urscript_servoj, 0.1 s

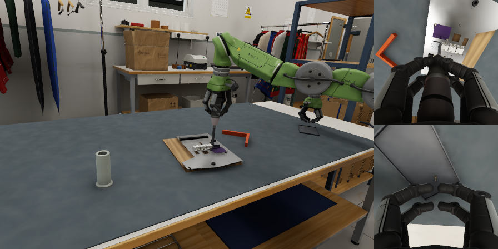R joints 8 14 60 18 32 -110 20, 601 -290 34, 2 -7 -100, 99 13 1, 5, tips 19 -10 131, 18 11 130, -18 11 131, -18 -11 131. L joints 27 18 65 29 59 -138 -62, 571 419 167, 10 -6 -99, -2 100 -6, 0, tips 22 3 141, 18 -9 143, -18 -8 143, -18 18 146. Torso joints 660. Base. Camera -129 990 404, 81 -50 -31, -51 -86 6
servoj([0.1427, 0.2522, 1.0444, 0.3073, 0.5514, -1.9226, 0.3466]) # right
rq_move(245) # right
set_thumb([0.019, -0.010, 0.131]) # right
set_index([0.018, 0.011, 0.130]) # right
set_middle([-0.018, 0.011, 0.131]) # right
set_ring([-0.018, -0.011, 0.131]) # right
servoj([0.4751, 0.3148, 1.1292, 0.5039, 1.0303, -2.4111, -1.0744]) # left
rq_move(255) # left
set_thumb([0.022, 0.003, 0.141]) # left
set_index([0.018, -0.009, 0.143]) # left
set_middle([-0.018, -0.008, 0.143]) # left
set_ring([-0.018, 0.018, 0.146]) # left
set_torso([0.660])
set_base([0.000, 0.000, 0.0000])

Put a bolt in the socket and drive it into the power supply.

rq_move(244) # right
set_thumb([0.019, -0.010, 0.130]) # right
set_index([0.018, 0.011, 0.131]) # right
servoj([0.4759, 0.3096, 1.1138, 0.5161, 1.0180, -2.3949, -1.0878]) # left
set_thumb([0.018, -0.003, 0.137]) # left
set_index([0.018, 0.012, 0.131]) # left
set_middle([-0.018, 0.012, 0.131]) # left
set_ring([-0.018, -0.011, 0.131]) # left
set_base([0.000, 0.000, 0.0002])
